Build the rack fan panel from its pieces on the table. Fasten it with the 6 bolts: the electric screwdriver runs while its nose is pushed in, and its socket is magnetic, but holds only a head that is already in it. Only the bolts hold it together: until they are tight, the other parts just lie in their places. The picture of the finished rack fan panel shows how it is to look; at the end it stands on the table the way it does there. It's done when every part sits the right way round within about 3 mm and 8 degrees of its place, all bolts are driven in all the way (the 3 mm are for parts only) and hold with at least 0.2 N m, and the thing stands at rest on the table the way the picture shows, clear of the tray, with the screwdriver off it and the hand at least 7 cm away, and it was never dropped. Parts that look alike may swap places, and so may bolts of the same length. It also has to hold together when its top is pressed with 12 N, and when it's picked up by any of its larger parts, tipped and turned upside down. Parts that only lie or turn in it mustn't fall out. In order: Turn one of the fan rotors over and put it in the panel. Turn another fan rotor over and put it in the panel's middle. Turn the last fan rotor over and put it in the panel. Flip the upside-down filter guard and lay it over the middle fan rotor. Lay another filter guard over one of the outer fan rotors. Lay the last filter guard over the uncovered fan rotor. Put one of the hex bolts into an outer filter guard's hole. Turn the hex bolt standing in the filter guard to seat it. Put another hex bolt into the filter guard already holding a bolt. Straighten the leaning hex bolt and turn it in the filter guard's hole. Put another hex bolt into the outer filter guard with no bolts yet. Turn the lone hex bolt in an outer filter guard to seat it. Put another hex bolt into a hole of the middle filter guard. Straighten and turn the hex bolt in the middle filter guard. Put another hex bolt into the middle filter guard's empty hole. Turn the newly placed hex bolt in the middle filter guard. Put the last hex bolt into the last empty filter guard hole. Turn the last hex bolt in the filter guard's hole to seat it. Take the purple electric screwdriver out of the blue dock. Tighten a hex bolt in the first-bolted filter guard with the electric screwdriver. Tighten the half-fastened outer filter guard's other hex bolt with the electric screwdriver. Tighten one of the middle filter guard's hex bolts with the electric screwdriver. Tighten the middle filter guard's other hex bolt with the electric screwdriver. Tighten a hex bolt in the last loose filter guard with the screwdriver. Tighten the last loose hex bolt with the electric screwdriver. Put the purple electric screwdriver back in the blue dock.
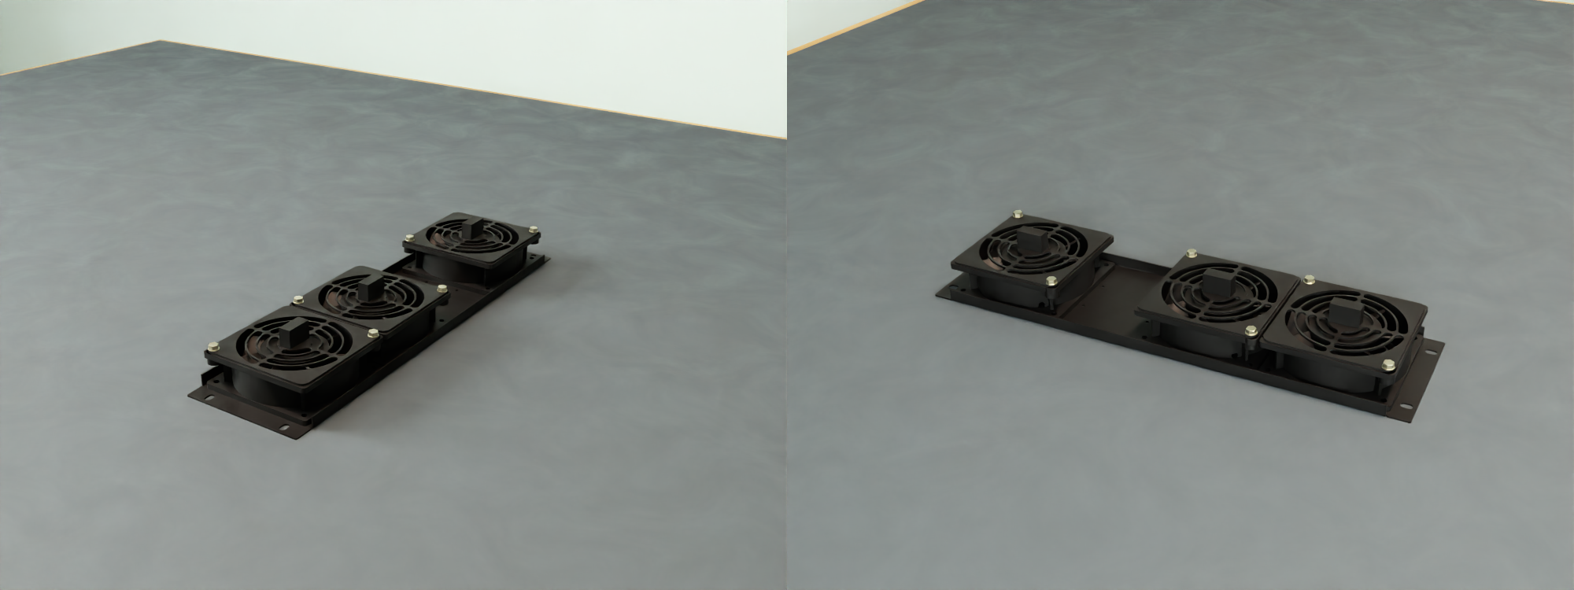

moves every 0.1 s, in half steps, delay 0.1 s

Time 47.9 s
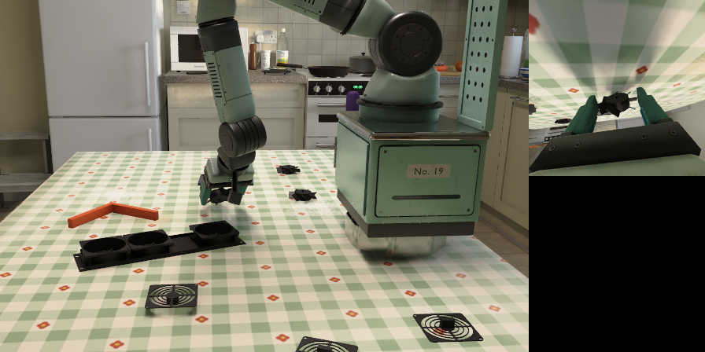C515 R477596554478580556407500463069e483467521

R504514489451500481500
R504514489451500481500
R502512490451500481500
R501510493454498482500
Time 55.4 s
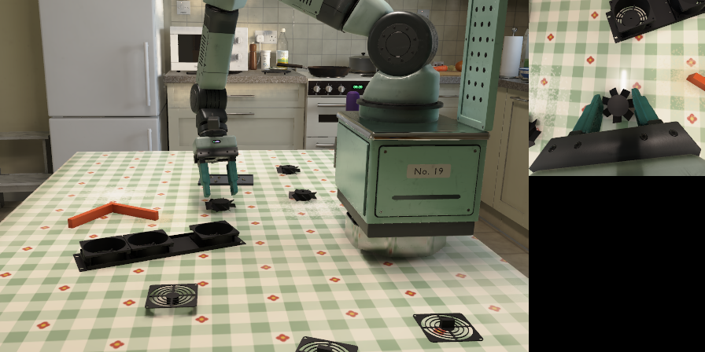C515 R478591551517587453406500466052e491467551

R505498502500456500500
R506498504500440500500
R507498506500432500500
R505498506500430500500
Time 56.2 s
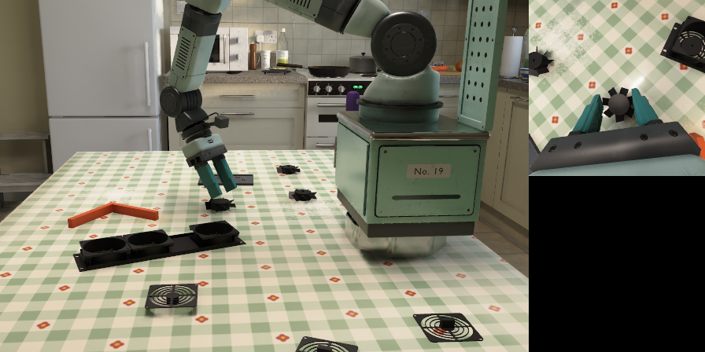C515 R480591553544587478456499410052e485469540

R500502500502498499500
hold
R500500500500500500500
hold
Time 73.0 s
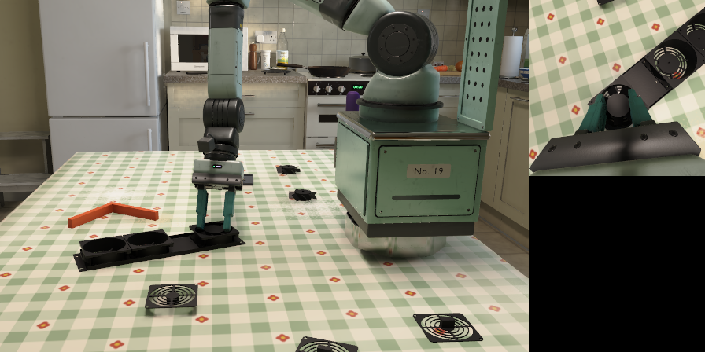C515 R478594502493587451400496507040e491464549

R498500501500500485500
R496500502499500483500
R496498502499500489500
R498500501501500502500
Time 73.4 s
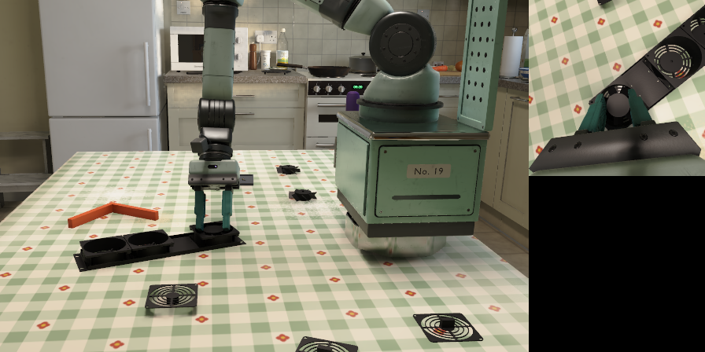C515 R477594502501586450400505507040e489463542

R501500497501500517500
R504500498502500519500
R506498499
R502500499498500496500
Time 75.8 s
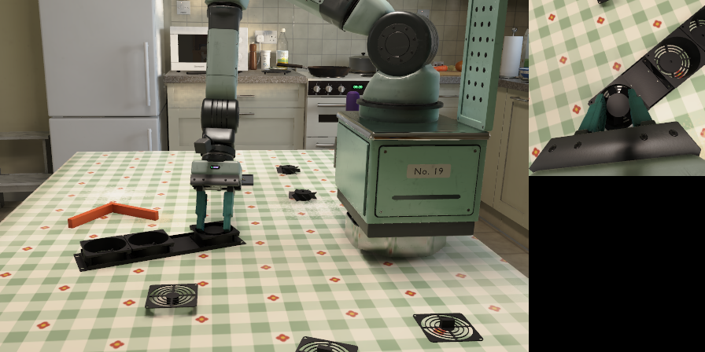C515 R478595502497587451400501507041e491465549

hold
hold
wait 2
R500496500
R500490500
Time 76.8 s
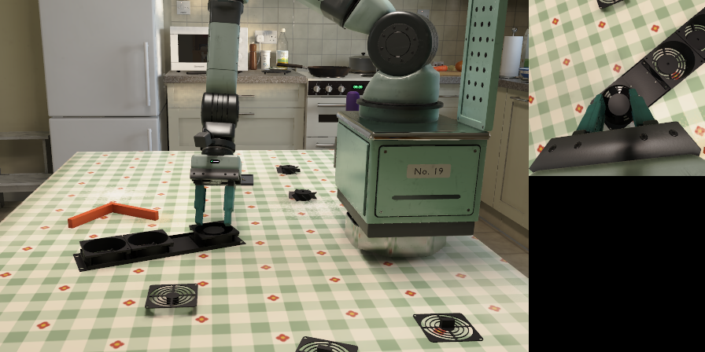C515 R477590502497587451400501507044e492459546

hold
hold
hold
R500500500
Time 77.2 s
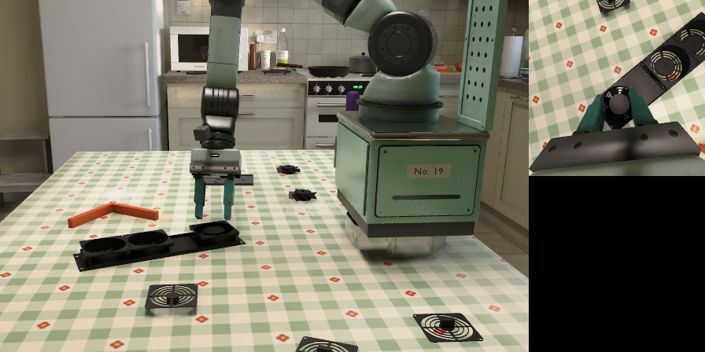C515 R477589502497587451400501507044e493458545

Re502502510
hold
hold
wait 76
R501500502500498500500
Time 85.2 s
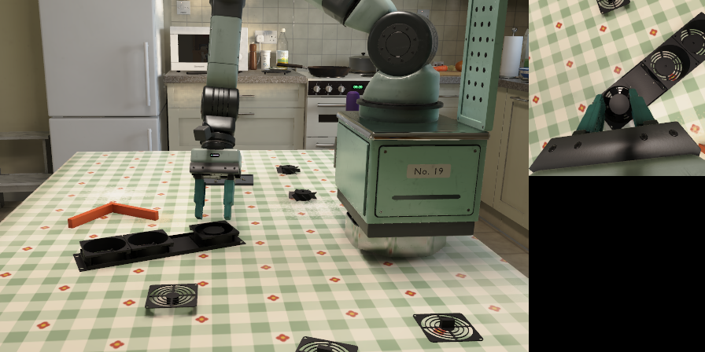C515 R477589502497587451400501507044e493459546

R504496509502494499500
R509492520504486500540
R518486538509474500540
R526480556511462499540
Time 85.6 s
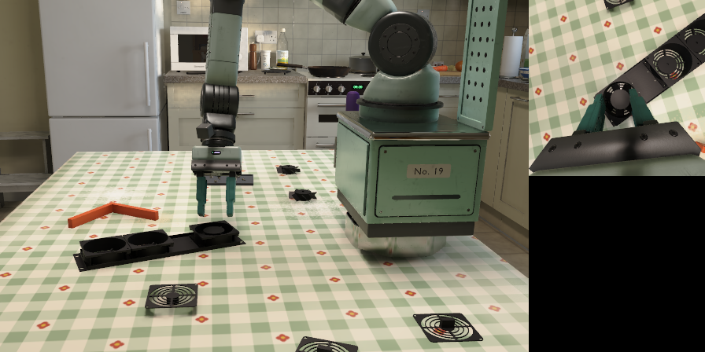C515 R479587505501588452400501499047e493457543

R534476574514450496540
R540476587515440495500
R546476595512434492500
R548478599508432490500
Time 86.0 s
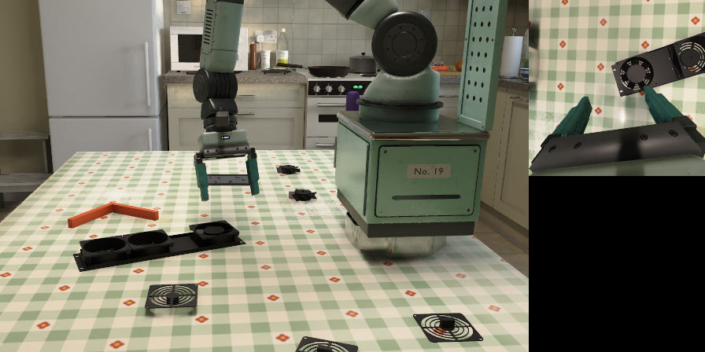C515 R486582521518592465407504462094e495450534

R552482597505432487500
R552488593501434484500
R555496591500434480500
R555500591496434478500
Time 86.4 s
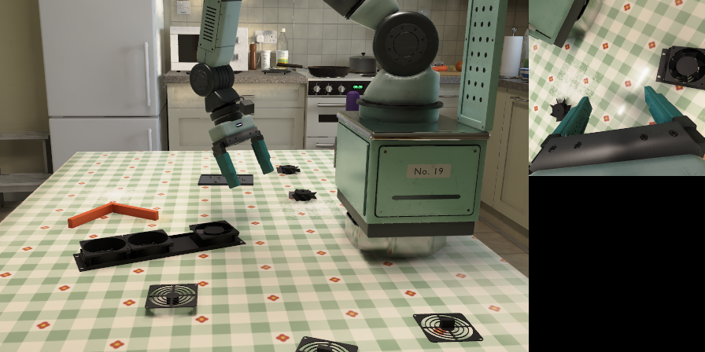C515 R497579542541590482437513424094e495450532

R563504592491434476500
R564510591487436473500
R564514585484440470500
R559516581483446468500
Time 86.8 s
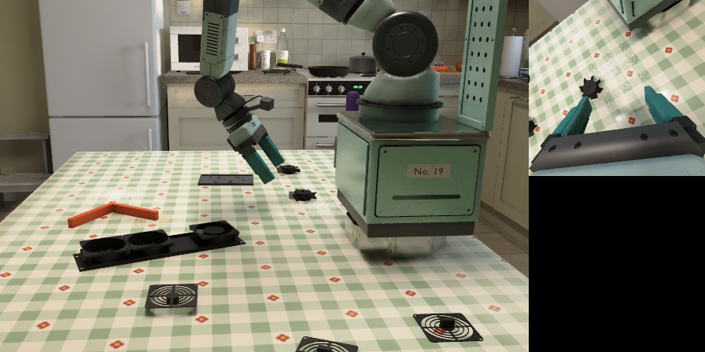C515 R511580563563578501487513402094e490459536

R552518570484452470500
R544518557486460474500
R530514537490474483500
R516510521493486490500
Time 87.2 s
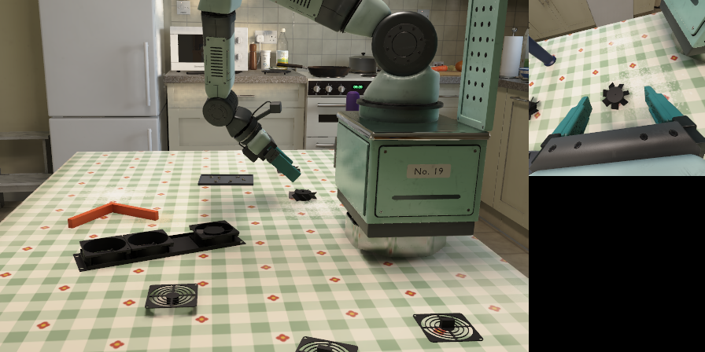C515 R521584575574566513517502401094e485469539

R507506510497494495500
hold
hold
hold
hold
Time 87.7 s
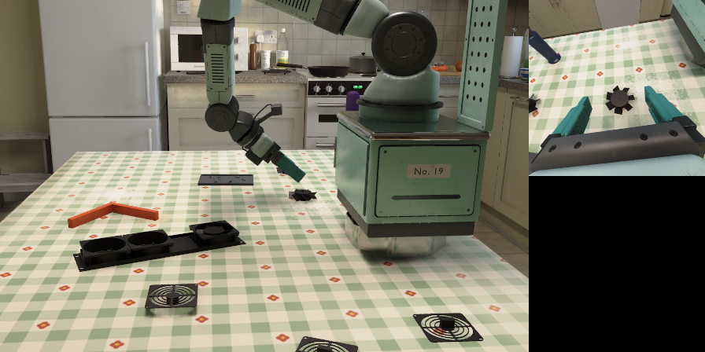C515 R522584577575564515519500402094e485470540

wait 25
R502502499500500500497
R504508500
R509518500500498500500
R514532502
R517540503
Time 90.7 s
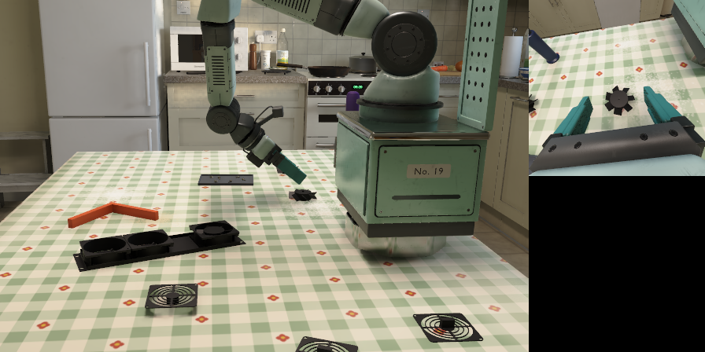C515 R523586577575564515520500402091e484472540

R512538503
R507532501
R502526499501500502503
R500520500
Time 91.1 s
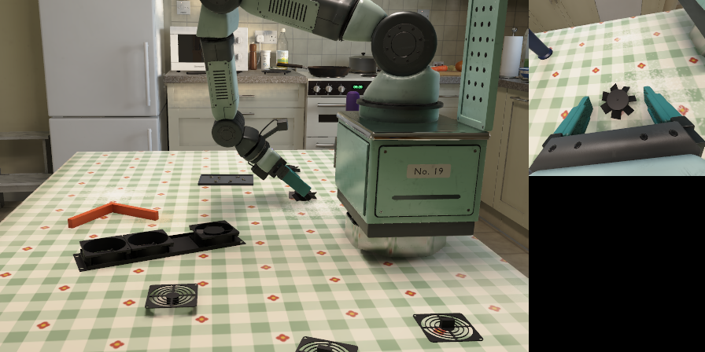C515 R525595577575564515520500402091e482480542

R500514500500500500497
R500508500
hold
R500502500498500501509
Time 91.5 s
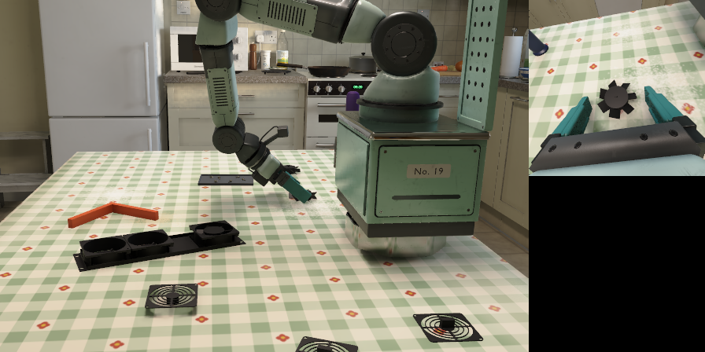C515 R525597577575564515520500402091e481482542

R500500500500500500497
R500500500500500500500
hold
R500500500500500500497
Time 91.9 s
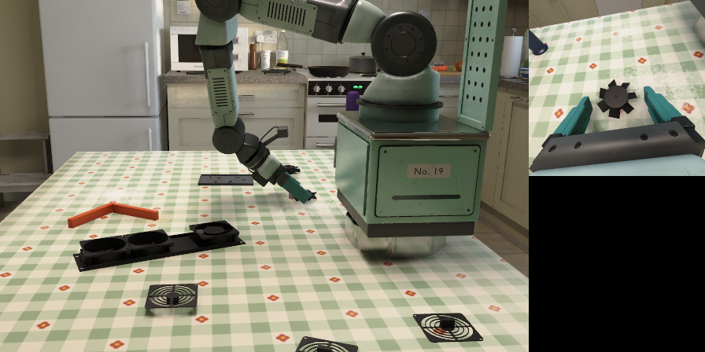C515 R525598577575565515520500402088e481482542

hold
R500500500500500500497
hold
R500500500500500500497
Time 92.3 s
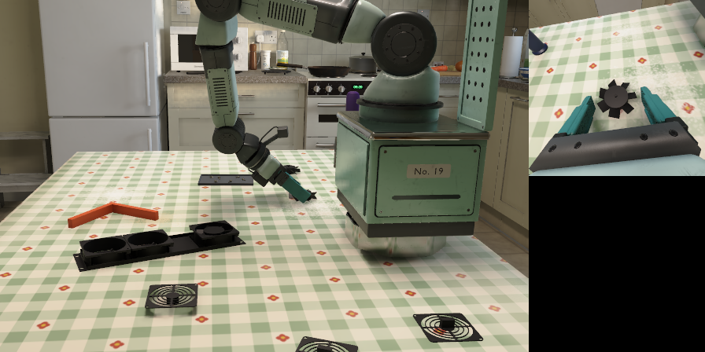C515 R525598577575565515520500402082e481482542

hold
R500500500500500500497
hold
R500500500500500500497
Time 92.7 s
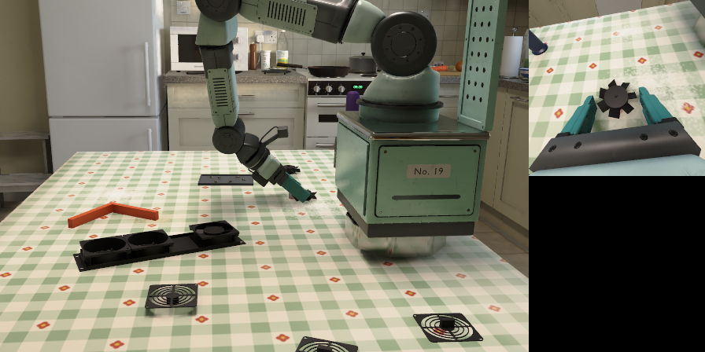C515 R525598577575565515520500402076e481482542

hold
R500500500500500500497
hold
R500500500500500500497
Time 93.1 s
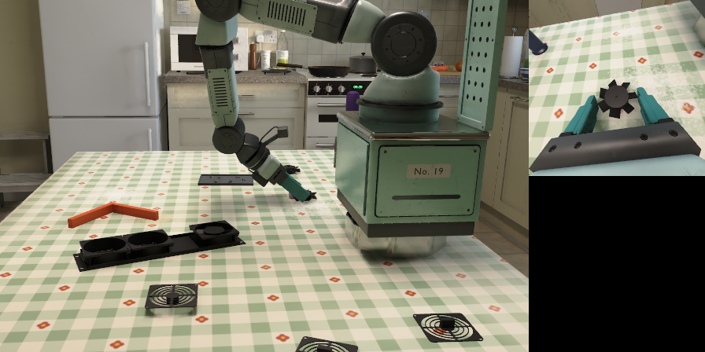C515 R525598577575565515520500402069e481482542

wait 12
R501498502
R501494502499500503500
R500490500499500512500
R497484499496500524500
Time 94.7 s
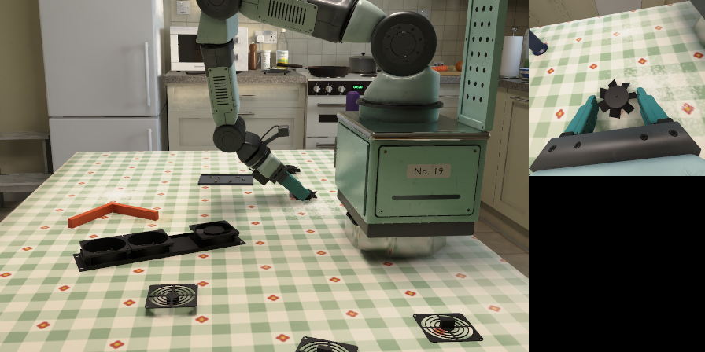C515 R525597577573567515520500402069e482480543

R496478500493500536500
R495478498490500549500
R492480497488500556500
R490480498488500561500
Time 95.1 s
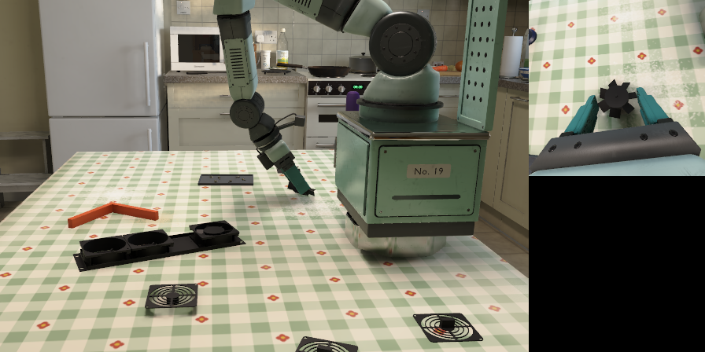C515 R524592577546588510520500402069e493461551

R493484499487500561500
R493488499487500561500
R493488499487500561500
R491490500488500561500e649482612
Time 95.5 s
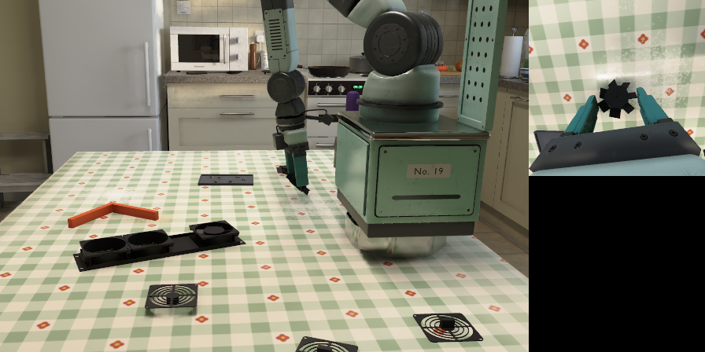C515 R523589577503600501520500402069e518449571

R491494500488500559500e652506604
R490498498486500560500
R492502497486500560500
R492504497487500561500
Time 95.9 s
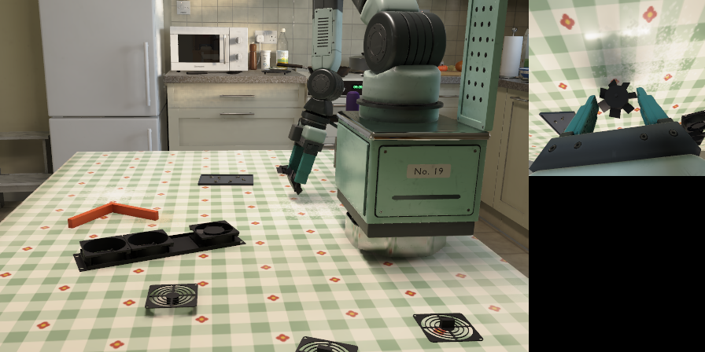C515 R521588576461592492520500402069e551454591

R491506500488502561500
R491508500488502561500
R495510498488500554500
R500514500490500540500
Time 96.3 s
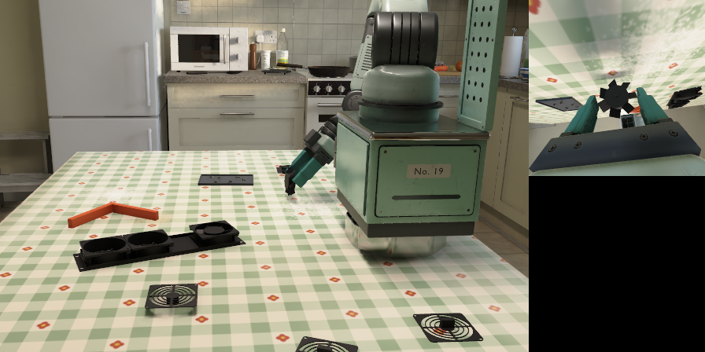C515 R519589576430570487519501402069e579468600

R507516501494500525500
R516518501498500505500
R521518503503500488500
R524518504505500473500
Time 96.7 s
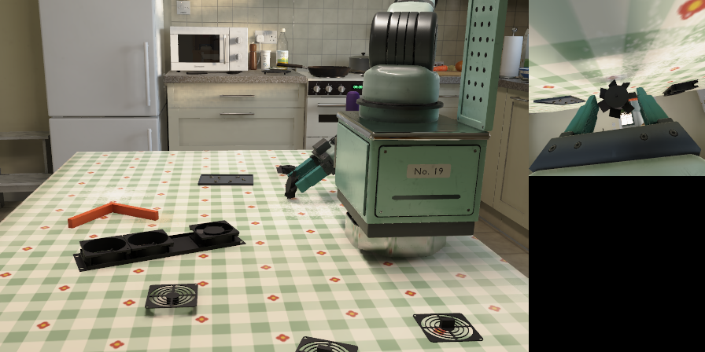C515 R521592576421560484520500402069e593481602

R522520505507500462496
R517520503509500454509
R514518502510498449500
R512516501510498449500
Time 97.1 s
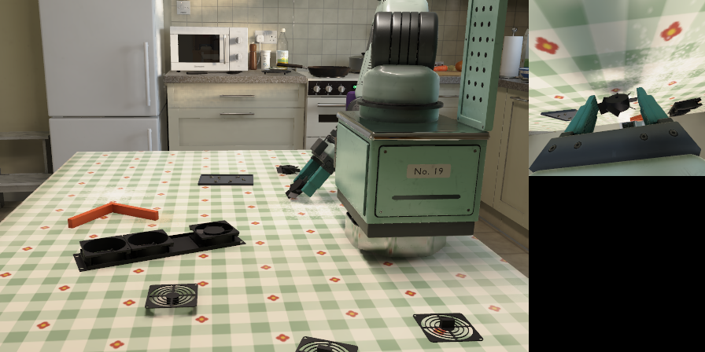C515 R526596577444582489520500402069e575470601

R510514502510500449500
R510514502511500448500
R510512502510500451500
R505510502509500454497
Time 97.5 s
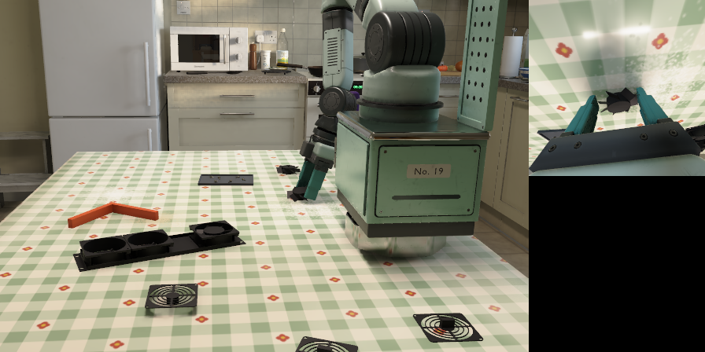C515 R528599578477597495520500402068e539461593

R505508502510500460500
R500498500499500507500
R497496499495500522497
hold
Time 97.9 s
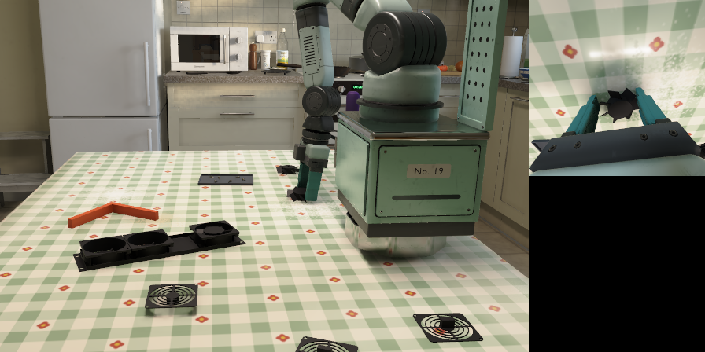C515 R529599578483598496519500402064e529460588

R497500499
hold
hold
R500500500
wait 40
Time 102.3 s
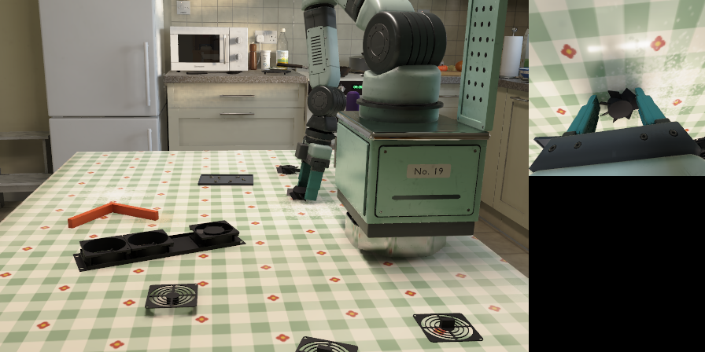C515 R528599578481598496520500402064e535461591

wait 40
R500502500
R500504500500500500526
hold
hold
hold
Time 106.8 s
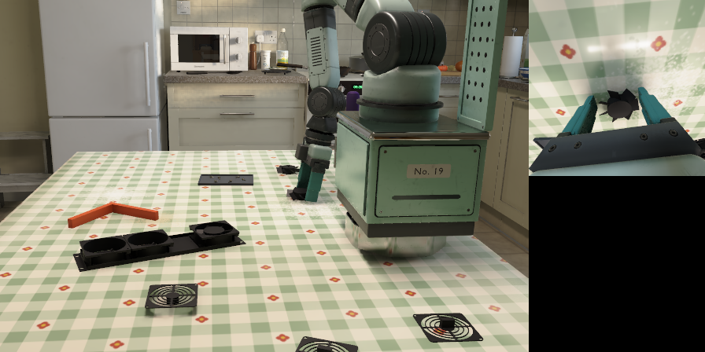C515 R528600578481598496520500402081e534461591

hold
R500498500501502493500
R500496500502504486500
R500490500503506472500
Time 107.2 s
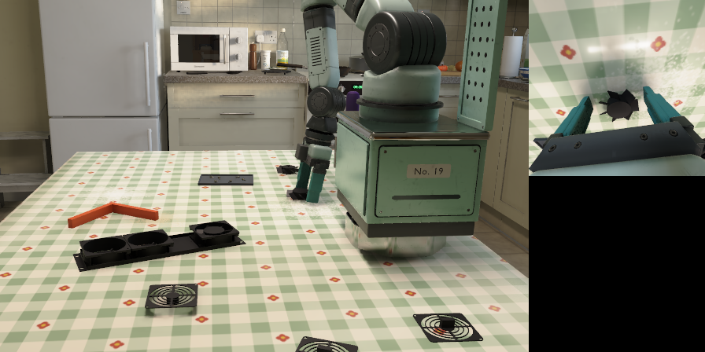C515 R528600578483599496519500402090e533461590

R502484499504510461500
R499478498507514448500
R500476496508516441500
R498474496507514444500
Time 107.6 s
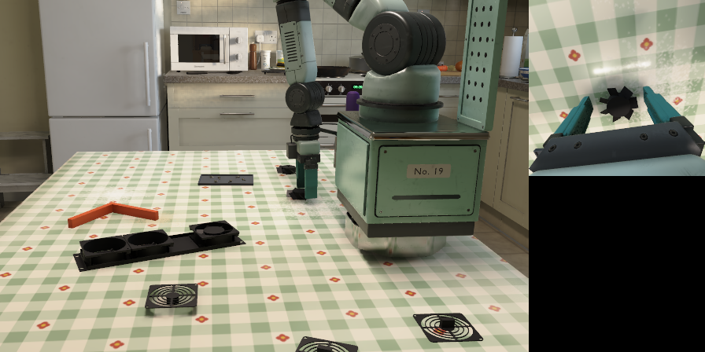C515 R528597578510600499512498401090e514457575

R498476496504512447497
R499482498505510458496
R502490499503506474509
R500496500501502488497
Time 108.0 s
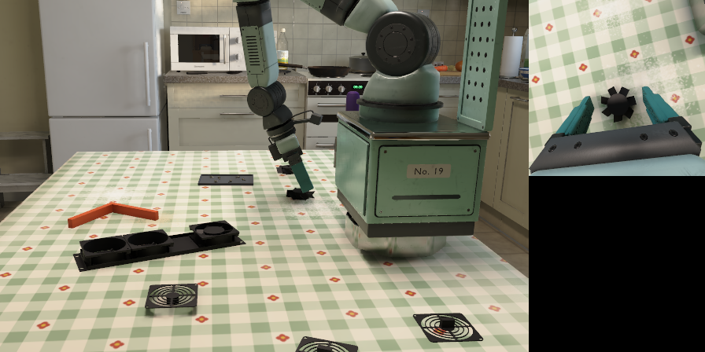C515 R528592577545589501502500400086e497460556

hold
R500500500502500499497
R500500500500500500497
R500500500500500500500
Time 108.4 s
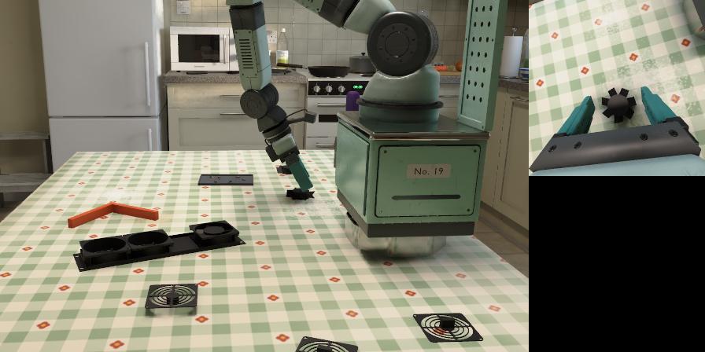C515 R528591577550587501501501400086e494462554

hold
hold
R500500500500500500497
hold
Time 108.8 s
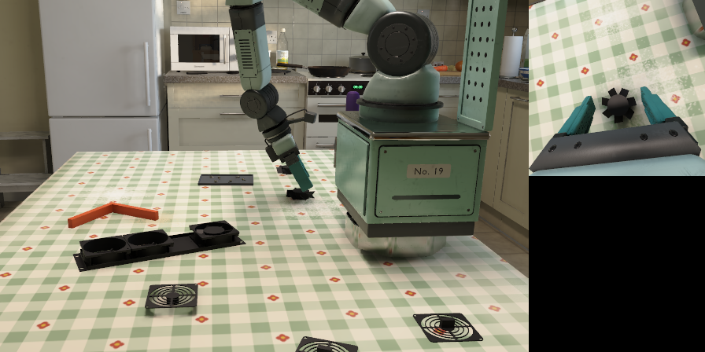C515 R528591577550587501501500400082e494462554

R500500500500500500497
hold
R500500500500500500497
hold
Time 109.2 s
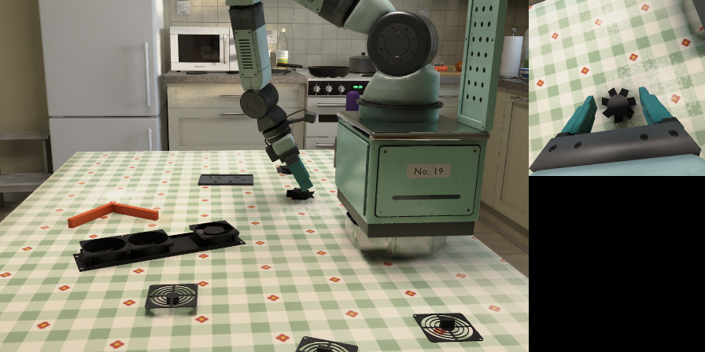C515 R528591577550587501501500400076e494462554

R500500500500500500497
hold
R500500500500500500497
hold
